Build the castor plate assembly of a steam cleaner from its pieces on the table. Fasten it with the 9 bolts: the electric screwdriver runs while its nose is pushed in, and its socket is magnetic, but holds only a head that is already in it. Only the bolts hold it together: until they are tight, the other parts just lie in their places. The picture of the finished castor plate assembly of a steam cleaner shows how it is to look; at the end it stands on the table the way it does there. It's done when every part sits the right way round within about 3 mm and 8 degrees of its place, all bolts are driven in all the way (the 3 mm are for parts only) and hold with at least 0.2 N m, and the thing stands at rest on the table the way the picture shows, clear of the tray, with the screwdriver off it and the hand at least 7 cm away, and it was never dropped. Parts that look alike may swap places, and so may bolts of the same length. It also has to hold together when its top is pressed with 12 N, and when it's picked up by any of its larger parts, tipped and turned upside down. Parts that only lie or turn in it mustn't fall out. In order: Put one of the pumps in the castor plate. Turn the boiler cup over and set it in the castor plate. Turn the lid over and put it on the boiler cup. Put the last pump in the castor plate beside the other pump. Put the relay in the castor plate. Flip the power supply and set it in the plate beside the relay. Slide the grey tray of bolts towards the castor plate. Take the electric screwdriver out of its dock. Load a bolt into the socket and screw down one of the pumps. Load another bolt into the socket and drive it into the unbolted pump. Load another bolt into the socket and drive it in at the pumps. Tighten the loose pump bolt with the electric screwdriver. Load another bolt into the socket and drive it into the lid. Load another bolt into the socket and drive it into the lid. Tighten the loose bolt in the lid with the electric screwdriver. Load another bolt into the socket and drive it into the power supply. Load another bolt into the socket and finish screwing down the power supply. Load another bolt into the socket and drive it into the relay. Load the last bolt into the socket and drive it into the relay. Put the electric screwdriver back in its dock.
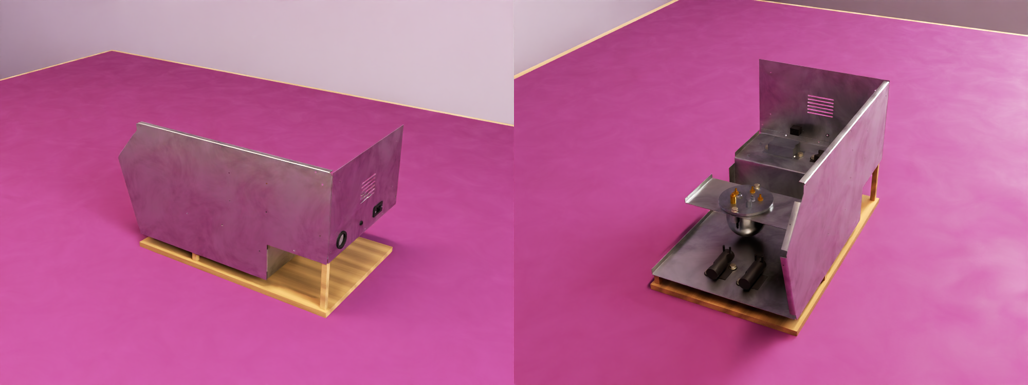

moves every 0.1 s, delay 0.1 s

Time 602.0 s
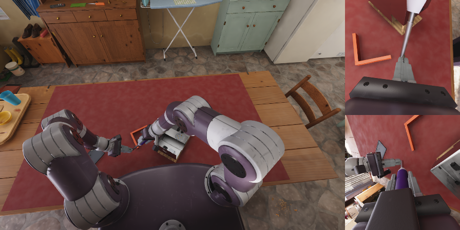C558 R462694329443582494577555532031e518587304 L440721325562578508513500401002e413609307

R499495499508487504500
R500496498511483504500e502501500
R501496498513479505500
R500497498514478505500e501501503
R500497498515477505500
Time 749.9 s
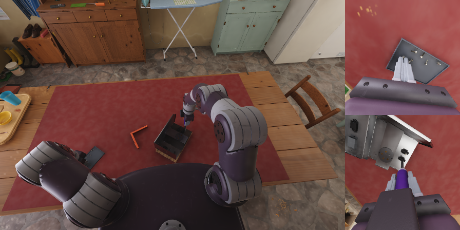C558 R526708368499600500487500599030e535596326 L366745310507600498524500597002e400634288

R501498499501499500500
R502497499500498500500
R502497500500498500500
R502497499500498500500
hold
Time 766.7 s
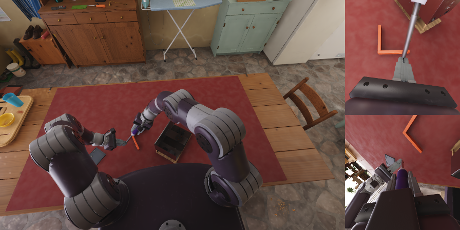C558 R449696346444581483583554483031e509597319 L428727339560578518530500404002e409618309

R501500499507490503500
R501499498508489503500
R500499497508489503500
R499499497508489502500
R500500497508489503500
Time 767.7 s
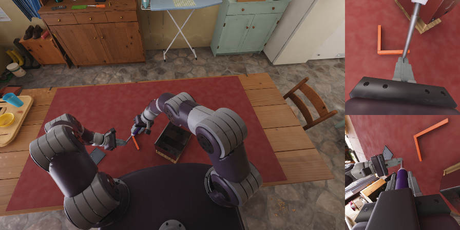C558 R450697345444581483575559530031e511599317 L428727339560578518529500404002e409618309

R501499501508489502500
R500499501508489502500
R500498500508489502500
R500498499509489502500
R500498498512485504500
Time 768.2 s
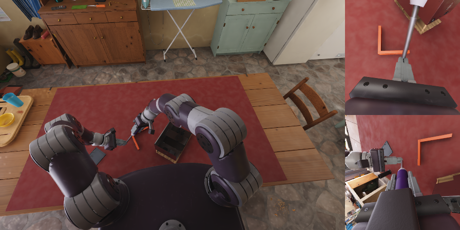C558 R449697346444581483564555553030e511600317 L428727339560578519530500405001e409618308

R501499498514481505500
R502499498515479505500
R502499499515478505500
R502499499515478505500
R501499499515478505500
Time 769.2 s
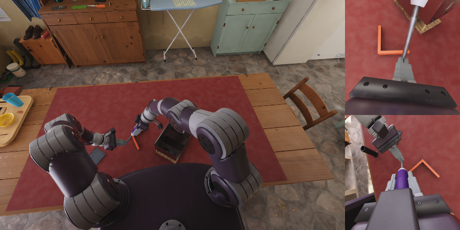C558 R450697346443581484495516599031e513605314 L428727339560578519530500404001e409618309

R500498500513481504500
hold
R501499499501498501500
hold
hold
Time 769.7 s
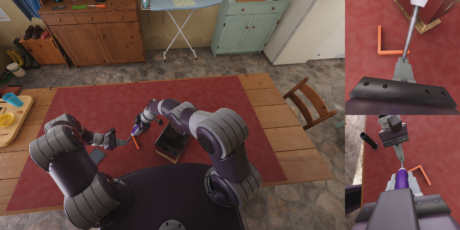C558 R450697346444581483478505597030e514606313 L428727339560578518529500404002e409618309

R501498499500501500500
hold
hold
hold
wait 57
L501499499500500500514
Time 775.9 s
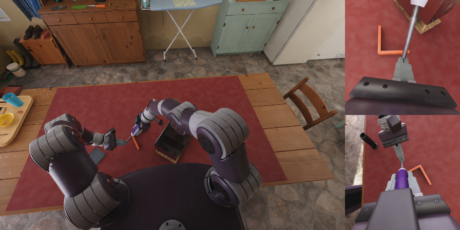C558 R449697346444581483479506598030e513606313 L428727339560578519530500404002e409618309

L501499499500500500508
hold
hold
hold
R502497499
R503496499
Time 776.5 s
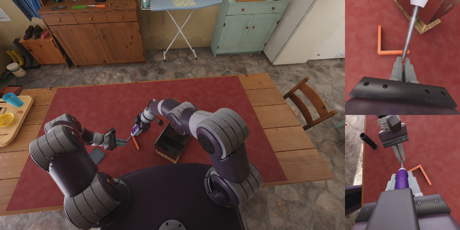C558 R449697346444581483479505598030e514605313 L428727339560578518530500404009e409618309

R505492500 L498500498500501502500
R507487500 L491501496500502503500
R508476501 L481503494500504506500
R508467501 L472506492500507510500
R507458502 L463508490500510514500
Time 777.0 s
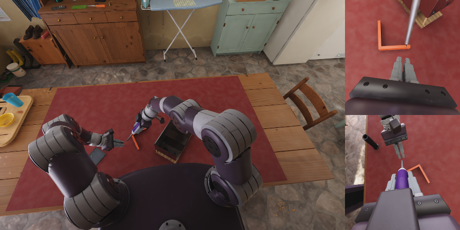C558 R452688347444581484479505598030e516598312 L421729337555582515524502403009e407618307

R506454501500500499500 L455509488500512517500
R511457503500500497500 L448509488500513519500
R520466505501500495500e507469499 L445510489500514520500
R532477509502500492500e508470503 L443511490499514520500
R543488513503501490500e509472506 L443511491499514521500
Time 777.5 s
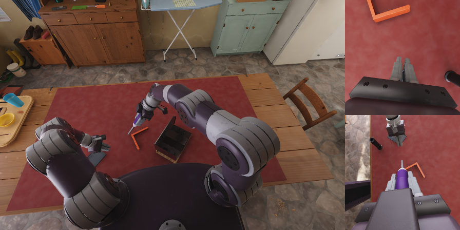C558 R461672350449585486480504598030e521585310 L394737332530595506499506400009e401621305

R550497513503501488500 L444512490499514520500
R553500514503501486500 L444511490500513520500
R555501514503502485500e511486506 L450510490500512518500
R556500514504502486500 L460508492500510516500
R556500514504502486500 L472507494500507512500
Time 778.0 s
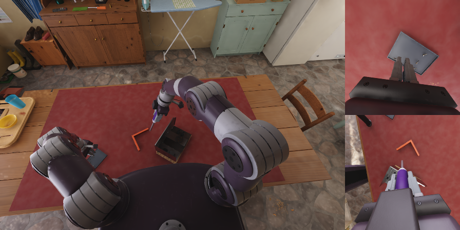C558 R487675357470595492484503599030e527579312 L368746327500600502476502403009e398631301

R555502514503501486500 L484506495500504507500
R553503515503501486500 L492502498500502504500
R551504514504501486500 L498501499
R545510512504502488500
R537517509503501490500
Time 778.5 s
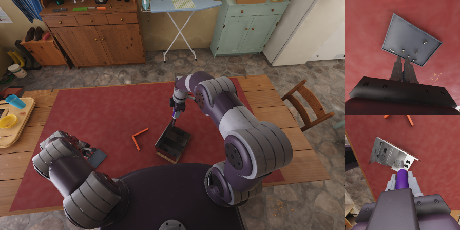C558 R513678365493600499487500599030e533578314 L363748326494600502472500404009e397634300

R526527506502501493500
R515536504501501496500
R507543501
R504547499
R502544498
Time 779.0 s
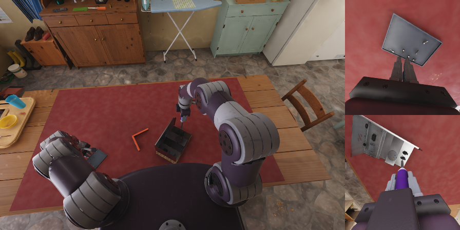C558 R520698367500600499488501599030e533590321 L363748326494600502472500404009e398634300

R500537498
R499527498
R500518499
R501510499
hold
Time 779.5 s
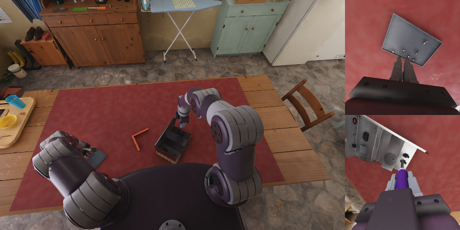C558 R519712367500600500488500599030e531600324 L363748326494600502472500404009e398634300

hold
hold
hold
hold
hold
hold
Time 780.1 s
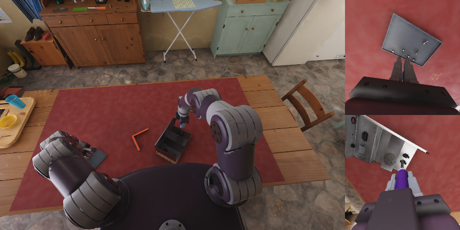C558 R519712367500600500488500599030e531601324 L363748326494600502472500404009e398634300

hold
hold
hold
hold
hold
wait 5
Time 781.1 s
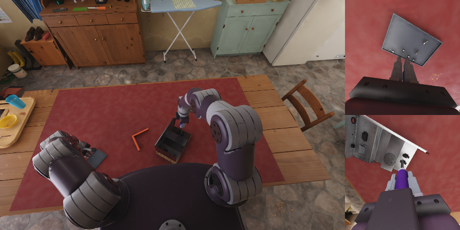C558 R519712367500600500488500599030e531601324 L363748326494600502472500404009e398634300

hold
hold
hold
hold
hold
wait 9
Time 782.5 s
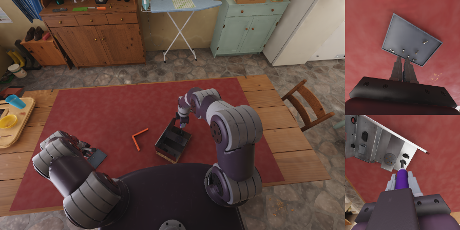C558 R519712367500600500488500599030e531601324 L363748326494600502472500404009e398634300

hold
hold
hold
hold
hold
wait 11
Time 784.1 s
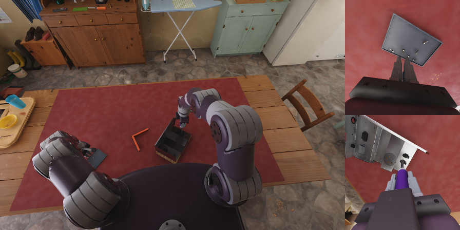C558 R519712367500600500488500599030e531601324 L363748326494600502472500404009e398634300

hold
hold
hold
hold
hold
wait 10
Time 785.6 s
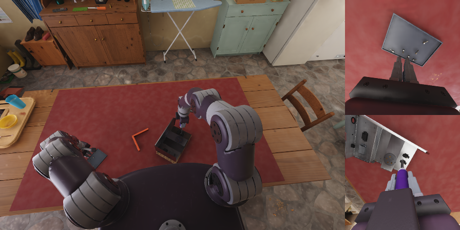C558 R519712367500600500488500599030e531600324 L363748326494600502472500404009e398634300

hold
hold
hold
hold
hold
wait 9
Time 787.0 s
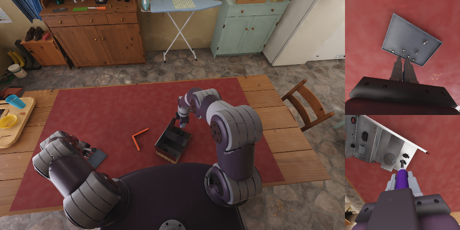C558 R519712367500600500488500599030e531600324 L363748326494600502472500404009e398634300

hold
hold
hold
hold
hold
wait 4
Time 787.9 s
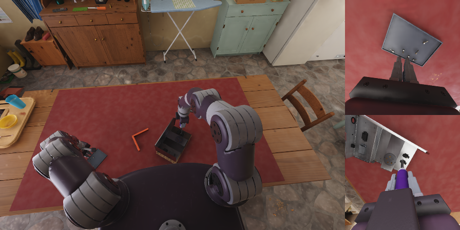C558 R519712367500600500488500599030e531601324 L363748326494600502472500404009e398634300

hold
hold
hold
hold
hold
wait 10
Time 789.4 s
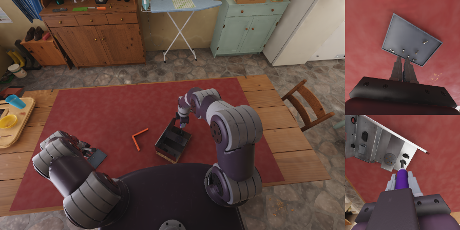C558 R519712367500600500488500599030e531600324 L363748326494600502472500404009e398634300

hold
hold
hold
hold
hold
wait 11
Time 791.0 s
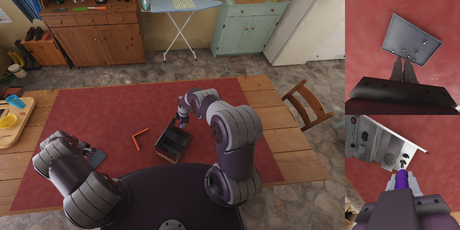C558 R519712367500600500488500599030e531600324 L363748326494600502472500404009e398634300

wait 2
Re497495508
Re496490514
Re495489516
Re496491515 Le499500501
Re496491514
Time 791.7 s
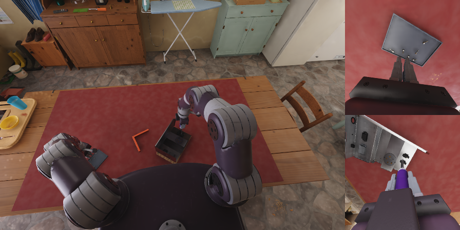C558 R519716367500600500488500599030e530600330 L363752326494600502472500404009e398638300

hold
hold
hold
hold
hold
hold
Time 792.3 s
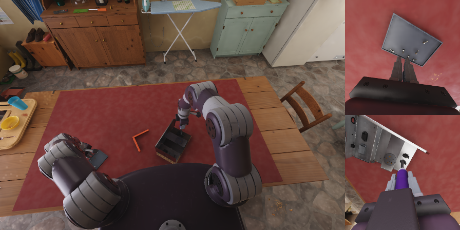C558 R519717367500600500488500599030e529600332 L363753326494600502472500404009e398639300

hold
L501498499
R501498499
hold
Le498498502
R501498499 L501498499
Re501503496
R501497500
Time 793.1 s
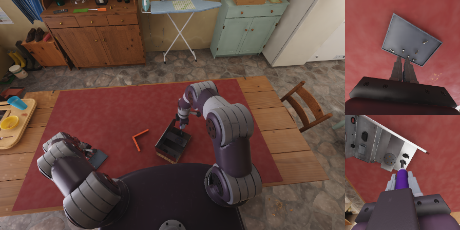C558 R519715366500600500488500599030e529599331 L363752326494600502472500404009e397637300

Re501505495 Le497498503
hold
Re501506494
hold
Re502507493
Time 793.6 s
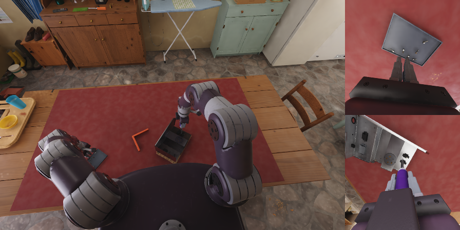C558 R519712367500600500488500599030e530597328 L363748326494600502472500404009e396632301

Re502507492
hold
Re501507493
hold
Re502508493 Le503504499
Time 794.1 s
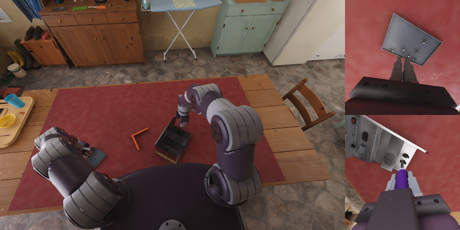C558 R519708367500600500488500599030e531596325 L363744326494600502472500404009e395628302

hold
Re501508494
R501499499
Re501507495 L501500499
Le503504498
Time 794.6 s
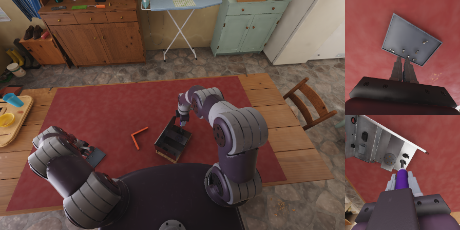C558 R519706367500600500488500599030e532597322 L363742326494600502472500404009e396626301

hold
R501499500
R502500499
hold
hold
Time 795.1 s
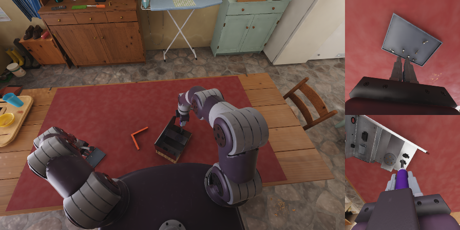C558 R520706367500600500488500599030e532597322 L363743326494600502472500404009e397627301

hold
hold
hold
hold
hold
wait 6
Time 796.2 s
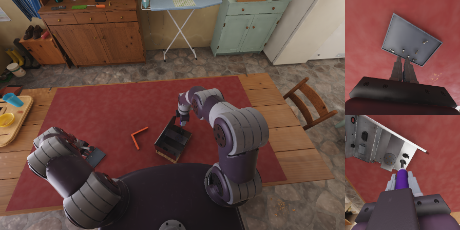C558 R520706367500600500488500599030e532597322 L363743326494600502472500404009e397627301

hold
hold
hold
hold
hold
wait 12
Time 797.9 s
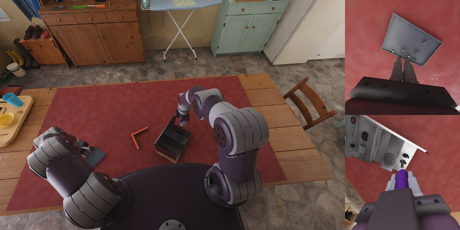C558 R520706367500600500488500599030e532597322 L363743326494600502472500404009e397627301

hold
hold
hold
hold
hold
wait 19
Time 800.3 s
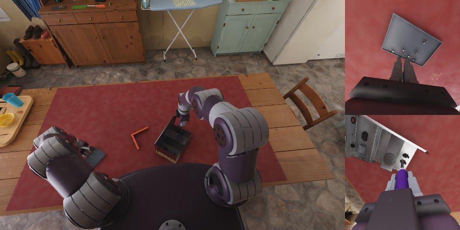C558 R520706367500600500488500599030e532597322 L363743326494600502472500404009e397627301

hold
hold
hold
hold
hold
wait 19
